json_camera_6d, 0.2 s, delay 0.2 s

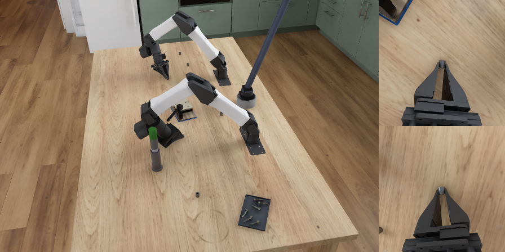R -132 -292 2134, 29 94 18, -85 34 -40, 15. L -39 44 1683, 42 49 76, 64 44 -63, 14. Camera 1064, -4 -80 -60
{"right": {"position": [-0.132, -0.292, 2.134], "rotation": [0.433, 0.033, -0.901, -0.852, 0.341, -0.397], "gripper": 0.015}, "left": {"position": [-0.039, 0.044, 1.683], "rotation": [0.649, -0.750, 0.130, 0.637, 0.442, -0.632], "gripper": 0.014}}

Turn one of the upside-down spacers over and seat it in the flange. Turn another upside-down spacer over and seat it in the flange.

{"right": {"position": [-0.131, -0.290, 2.134], "rotation": [0.431, 0.031, -0.902, -0.853, 0.341, -0.396], "gripper": 0.034}, "left": {"position": [-0.038, 0.045, 1.684], "rotation": [0.648, -0.751, 0.127, 0.637, 0.442, -0.631], "gripper": 0.034}}
